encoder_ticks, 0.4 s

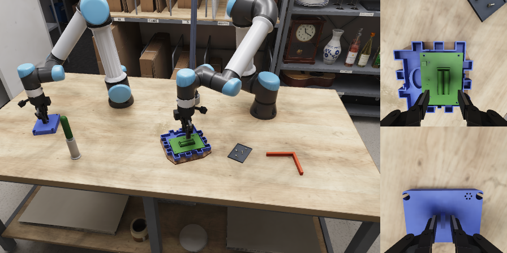R joints -66 6 132 138 91 7, 345 -734 52, -1 0 -100, -95 -30 1, 25. L joints 31 13 111 125 90 148, 436 35 116, 0 0 -100, 89 45 0, 52. Camera 1449 198 917, -79 -11 -60, -14 99 0
1299,2113,3555,3613,3079,2126,25,2404,2197,3316,3471,3073,3732,52

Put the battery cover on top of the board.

1299,2113,3556,3614,3079,2126,0,2404,2197,3316,3471,3073,3732,52
